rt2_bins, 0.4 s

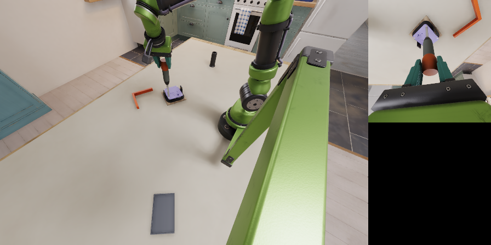R 391 45 1005, 17 -36 -92, 90 44 0, 37. Camera 21 439 1297, 33 -49 -81, -83 -56 0

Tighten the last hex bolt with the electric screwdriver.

0 127 128 118 128 128 128 183
